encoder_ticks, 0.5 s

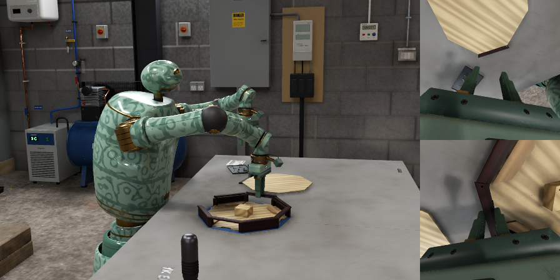R joints 122 11 -119 87 130 -78 106, 549 -40 803, -1 -1 -100, -27 -96 1, 21. L joints 103 66 -68 123 150 -135 64, 441 299 934, 0 -1 -100, -71 -71 1, 44. Torso joints 178. Base. Camera 797 -1869 1373, -23 95 -19, 97 23 -2
3434,2169,690,3037,3526,1162,3253,21,3218,2804,1276,3451,3757,508,2771,44,178,0,0,2048

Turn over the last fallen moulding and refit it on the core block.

3431,2177,687,3044,3517,1168,3251,17,3218,2804,1276,3451,3757,508,2772,44,178,0,0,2048
